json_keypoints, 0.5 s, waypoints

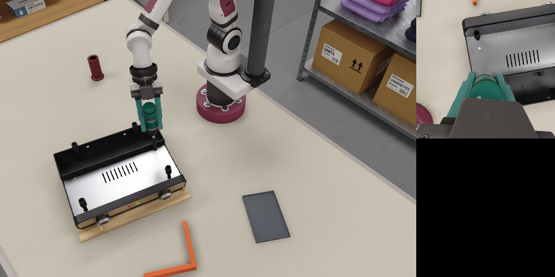R 319 57 175, 16 27 -95, 86 -50 0, 34. Camera 692 695 970, -44 -48 -76, -75 66 1
{"arm": {"points": [300.0, 24.1, 288.8, 295.4, 70.4, 174.8, 342.3, 43.1, 174.8]}}

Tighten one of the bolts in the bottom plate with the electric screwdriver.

{"arm": {"points": [300.3, 24.4, 283.5, 310.3, 61.7, 169.5, 327.6, 51.7, 169.5]}}
